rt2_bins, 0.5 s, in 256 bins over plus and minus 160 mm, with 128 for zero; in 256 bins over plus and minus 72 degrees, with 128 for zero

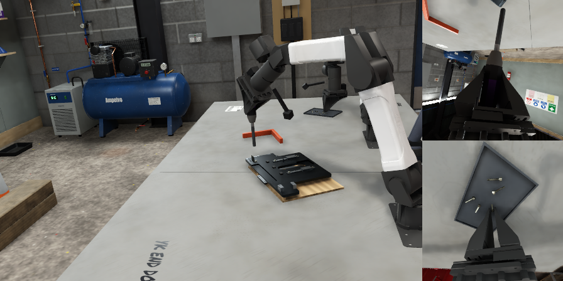R 227 -683 15, 0 2 -100, 22 -97 -2, 9. L 473 -32 201, 62 -49 -62, 62 79 -1, 30. Camera 276 1222 540, 25 -91 -32, -97 -23 -10

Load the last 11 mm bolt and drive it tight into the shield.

0 128 129 129 129 128 129 223 128 128 128 128 128 128 188
